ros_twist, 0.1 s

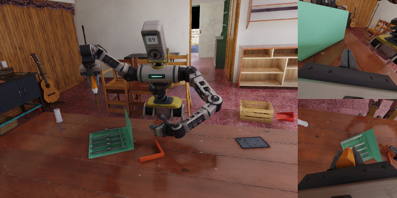R 404 -311 1108, -24 -9 -97, -35 94 0, 33. L 387 22 838, -50 -83 -24, -86 52 0, 2. Base. Camera 1347 304 1417, -89 -27 -37, -26 96 -6

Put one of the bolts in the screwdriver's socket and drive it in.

right_twist: {linear: {x: -0.006, y: 0.220, z: -0.011}, angular: {x: -0.04, y: -0.03, z: -0.64}}
right_gripper: {position: 0.023}
left_twist: {linear: {x: 0.000, y: 0.000, z: 0.000}, angular: {x: 0.00, y: 0.00, z: 0.00}}
left_gripper: {position: 0.000}
cmd_vel: {linear: {x: 0.000, y: 0.000}, angular: {z: 0.00}}
